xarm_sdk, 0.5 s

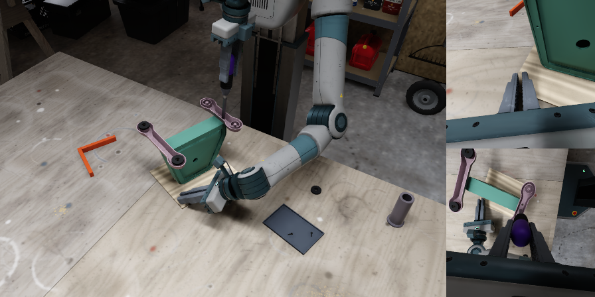R 453 130 343, 4 -7 -100, -100 7 -5, 33. L 671 111 22, 16 -79 -59, -98 -19 -2, 8. Base. Camera 1257 616 976, -61 -38 -70, -53 85 0
right.set_servo_cartesian([453.1, 129.6, 343.1, -177.2, -3.8, -94.4])
right.set_gripper_position(218)
left.set_servo_cartesian([670.9, 111.2, 22.2, -178.2, -53.8, -80.7])
left.set_gripper_position(52)
base.move(0.0, 0.0, 0.0)

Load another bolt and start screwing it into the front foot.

right.set_servo_cartesian([450.8, 125.8, 340.0, -174.7, -2.0, -94.6])
right.set_gripper_position(153)
left.set_servo_cartesian([664.1, 111.6, -11.0, -180.0, -50.1, -79.5])
left.set_gripper_position(60)
